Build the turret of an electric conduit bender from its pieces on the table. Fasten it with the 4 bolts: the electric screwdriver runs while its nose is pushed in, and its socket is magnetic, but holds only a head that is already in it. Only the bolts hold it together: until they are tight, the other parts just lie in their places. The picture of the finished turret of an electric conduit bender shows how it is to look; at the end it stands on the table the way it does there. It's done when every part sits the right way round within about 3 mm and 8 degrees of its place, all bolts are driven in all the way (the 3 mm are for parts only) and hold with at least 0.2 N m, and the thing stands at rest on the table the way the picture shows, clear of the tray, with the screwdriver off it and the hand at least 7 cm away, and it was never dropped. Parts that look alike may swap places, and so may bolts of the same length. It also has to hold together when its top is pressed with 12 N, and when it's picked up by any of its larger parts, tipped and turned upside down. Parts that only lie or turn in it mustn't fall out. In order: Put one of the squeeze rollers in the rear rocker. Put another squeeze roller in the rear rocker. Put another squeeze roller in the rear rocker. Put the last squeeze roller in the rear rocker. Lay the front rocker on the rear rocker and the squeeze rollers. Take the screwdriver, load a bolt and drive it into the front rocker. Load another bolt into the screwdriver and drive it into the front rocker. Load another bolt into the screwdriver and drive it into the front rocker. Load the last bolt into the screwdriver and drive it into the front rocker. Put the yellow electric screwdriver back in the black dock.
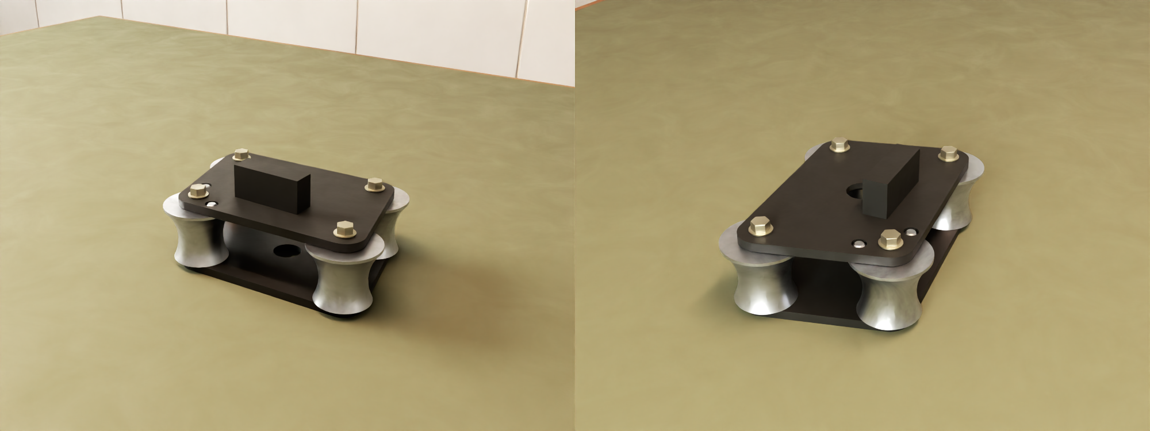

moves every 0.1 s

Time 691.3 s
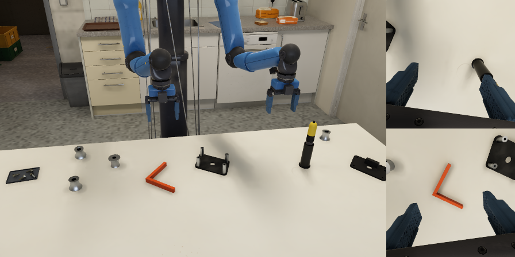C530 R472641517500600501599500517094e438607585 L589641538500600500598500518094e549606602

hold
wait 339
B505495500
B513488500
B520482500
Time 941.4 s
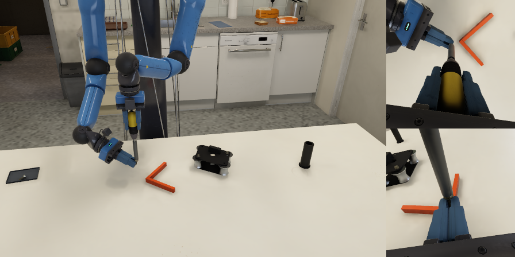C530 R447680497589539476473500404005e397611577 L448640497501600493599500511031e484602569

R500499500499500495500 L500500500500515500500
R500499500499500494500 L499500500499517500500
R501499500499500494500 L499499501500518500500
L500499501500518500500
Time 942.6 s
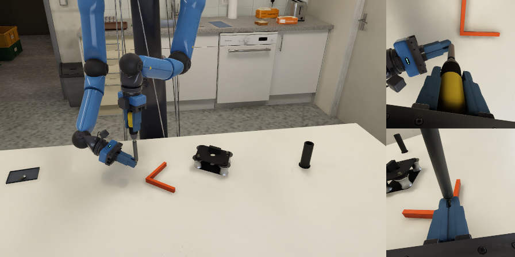C530 R447680497592530475473501404005e397611574 L448641497495600494577500436031e485602569

L500500501501518500500
L500500501500517500500
L500499501500517500500
L500499501501517500500
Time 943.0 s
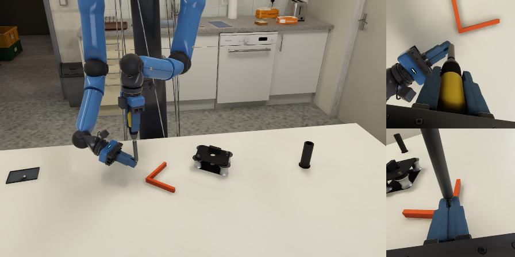C530 R447680497592530475473501404005e397611574 L448641497493600496556500417031e485602568

L500499501501515500500
L500499501500512500500
L500499501500507500500
R501499500499500497500 L500499501501497500500
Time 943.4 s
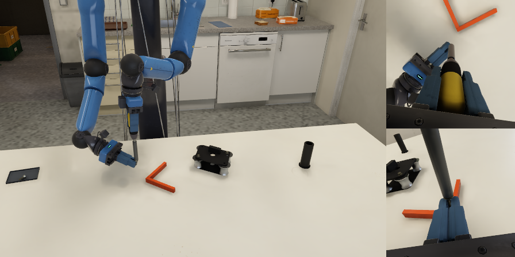C530 R447680497592530475473501404005e397611574 L447641497493600497540500409031e486602568

R502499500499500494500 L500499500501490500500
R501499499499500493500
R501499499498500494500
L500499501
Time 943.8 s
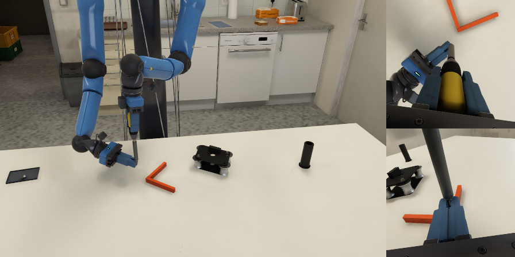C530 R447679497594521474474501404005e396609568 L447641496493600497548500412031e485602568

hold
hold
hold
hold
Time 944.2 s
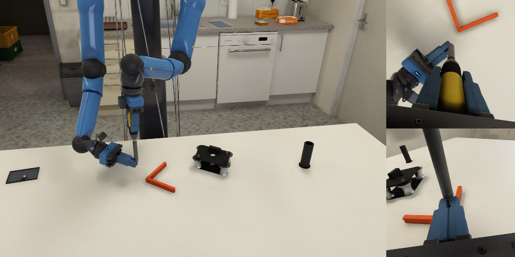C530 R448679497595520474474501404005e396609567 L448641497493600496548500412031e485602568

hold
hold
hold
hold
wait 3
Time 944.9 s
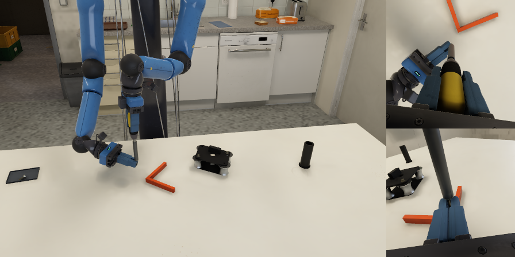C530 R448679497595520474474501404005e396609567 L447641496493600497548500412031e485602568

hold
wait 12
R500501500500500500515
hold
hold
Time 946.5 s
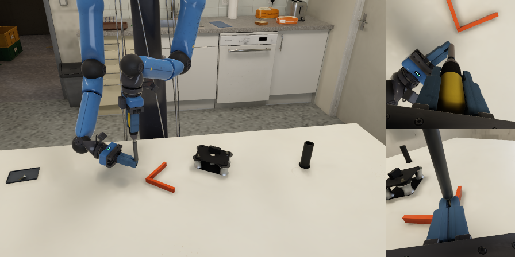C530 R447679497595520475474501403005e396609567 L447641497493600496548500412031e485602568

hold
hold
L500499500500499500500
hold
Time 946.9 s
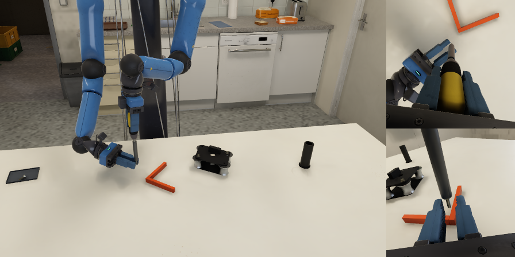C530 R448679497595520474474501404020e396609567 L447641497493600497549501413031e485602568

hold
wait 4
R496498502
R488496504
R477496506500499502506
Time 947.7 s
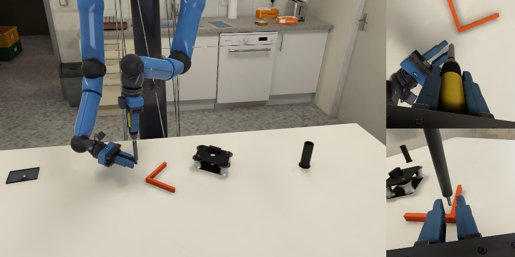C530 R445679498595520474474501404020e396610569 L447641497493600497549501413031e485602568

R466497506499497505500
R461499506497494509500 L504499502
R461503503496492512500 L512498503499498500500
R462505501496490514500 L523498504499496500500
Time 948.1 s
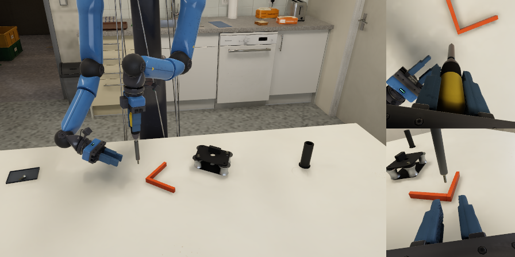C530 R429679500593531481482494402026e392610571 L450641497493600496550500413031e487602569

R462505499496490515500 L535499506499495500500
R461506500496490516500 L543499508499494500500
R460506500496489516500 L547499510499493500500
R460507501497489515500 L548499510499492499500
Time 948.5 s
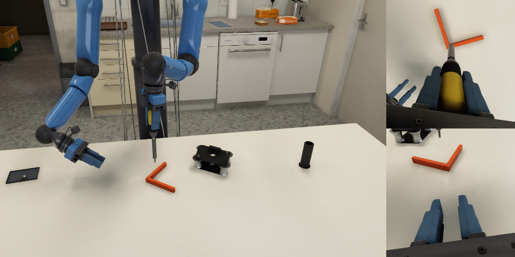C530 R411682500586551492499486401026e388609566 L468641501493600494558499418031e495607577

R459506500496490515500 L547500509499492499500
R459506500496490515500 L547500508499493499500
R459506499496489516500 L548500509499493500500
R459505499496489516500 L549499510499492500500
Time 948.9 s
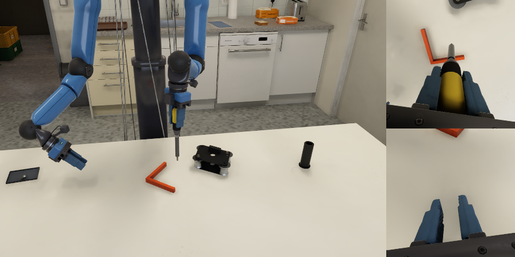C530 R393685499572569500518481403026e384607562 L489641505494599492567498426031e501609585

R459504499496490515500 L549498510499492499500
R459505499496490515500 L549498509499493499500
R458505499496489516500 L549499509499493499500
R458504500496490516500 L548499509499492499500
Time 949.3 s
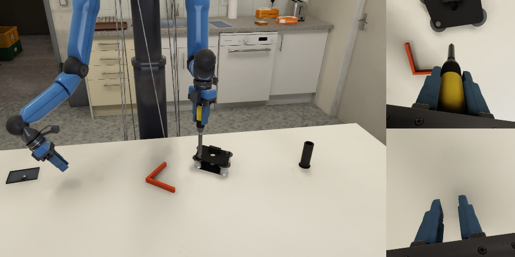C530 R375687499554584505537482409026e381605559 L511640510495599489575497434031e505610590

R457504499496490515500 L548499509498492499500
R458504498496490515500 L544502506499493500500
R458504498496490516500 L535508502502495501500
R457504498496490516500 L525513498504497500500
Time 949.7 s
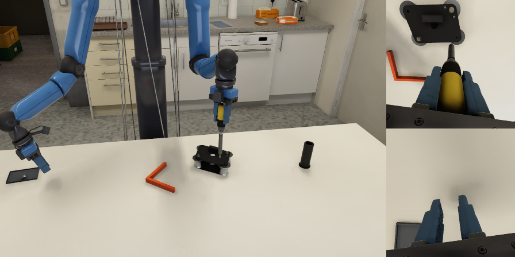C530 R356689498533594506554486417026e378604557 L530642513496599489581497442031e508610591

R457504498496490515500 L513514496504498500500
R458504498496490515500 L504511496503499501500
R460503498496490515500 L500504497
R465502498497491513500
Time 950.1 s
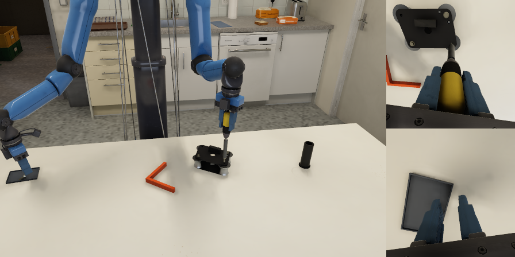C530 R337691497510599503568495427026e375603556 L533647511495600493582501443031e510610588

R474501499497494509500
R484500500498497506500 L500499501
hold
R499500500500499501500
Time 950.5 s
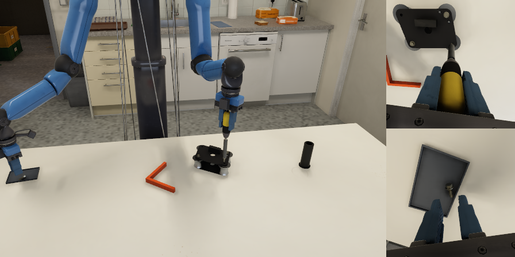C530 R329691497501600500573500431026e374603556 L533647512495600493582500443031e510610588

hold
hold
hold
hold
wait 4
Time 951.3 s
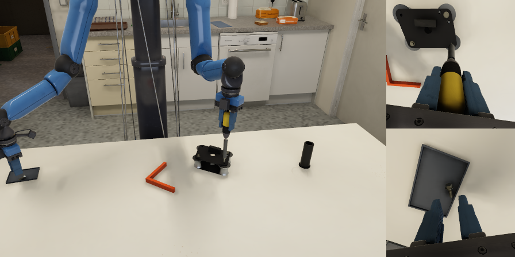C530 R329691496500600501573500432026e374603556 L533647512495600493582500443031e510610588

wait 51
R500501500500500500487
R500507500 L500501500
R500512499 L501503500
R500513499 L501503501
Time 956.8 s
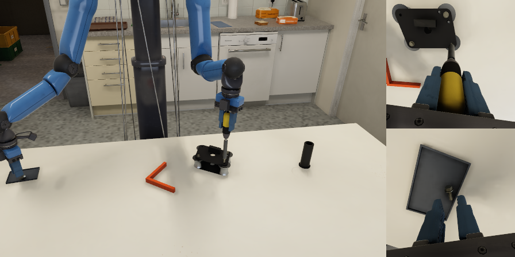C530 R329694496501600501573500432014e373602554 L533648512495600493582500443031e510610588

R500511499500499500500 L500502501
R500509501 L499502500
R500507501 L500502500
R500506500 L500501500
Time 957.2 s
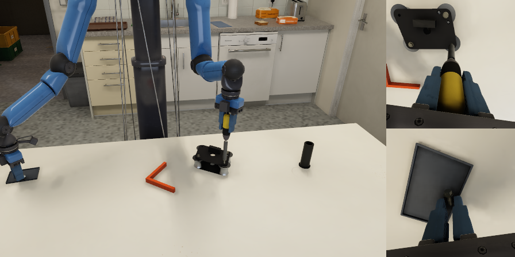C530 R329699496501600501574500433013e371600552 L533650512495600493582500443031e510610589

R500505500
hold
hold
R500501500500500500487
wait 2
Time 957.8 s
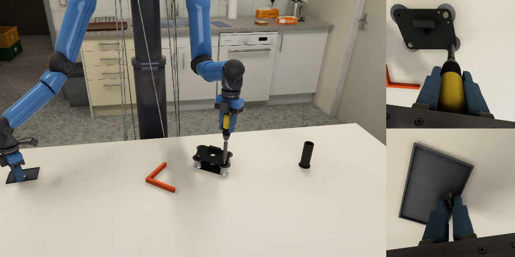C530 R329700496500600501574500433012e370599550 L533650512495600493582500443031e510610589

hold
R499501501
hold
hold
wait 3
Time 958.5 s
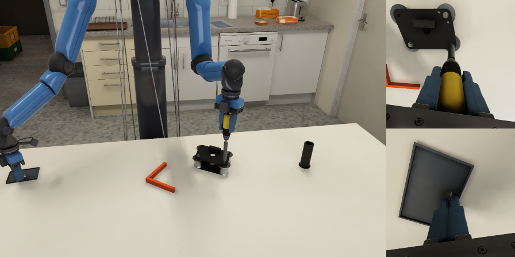C530 R329700496501600501574500433005e370599551 L533650512495600493582500443031e510610589

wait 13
L500500500
L500503500
L499505501
L499505501
